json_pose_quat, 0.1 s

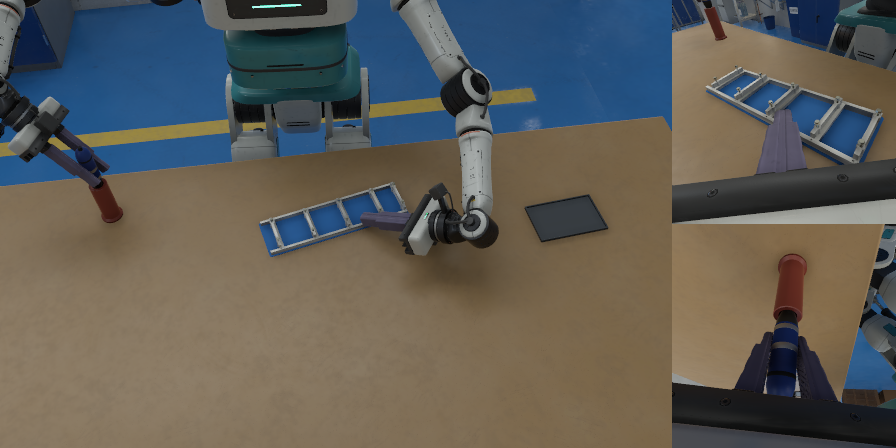R 388 -390 901, 17 62 -77, -96 27 0, 30. L 446 170 787, -45 -80 -40, -87 49 0, 0. Base. Camera 1350 150 1920, -62 -3 -78, 1 100 -5
{"right": {"position": [0.388, -0.390, 0.901], "rotation": [0.270, -0.566, 0.751, 0.206], "gripper": 0.030}, "left": {"position": [0.446, 0.170, 0.787], "rotation": [0.473, 0.422, -0.721, 0.280], "gripper": 0.000}, "base": [0.000, 0.000, 0.000]}

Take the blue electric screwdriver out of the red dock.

{"right": {"position": [0.388, -0.387, 0.937], "rotation": [0.270, -0.567, 0.750, 0.206], "gripper": 0.000}, "left": {"position": [0.445, 0.171, 0.782], "rotation": [0.470, 0.426, -0.722, 0.276]}}
